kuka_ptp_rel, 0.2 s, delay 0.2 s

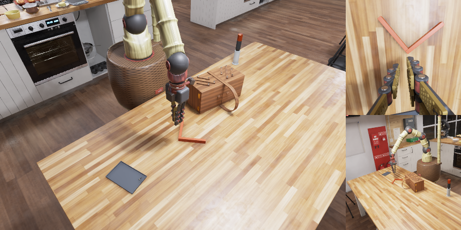R joints 19 18 32 93 -2 37 72, 552 -185 901, -1 -2 -100, 100 2 -1, 14. Torso joints 225. Base. Camera 1090 -685 1587, -55 49 -67, 68 73 -2

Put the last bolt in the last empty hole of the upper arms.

PTP_REL {A1 3.81, A2 4.73, A3 -1.09, A4 -4.88, A5 1.07, A6 0.99, A7 -5.75}
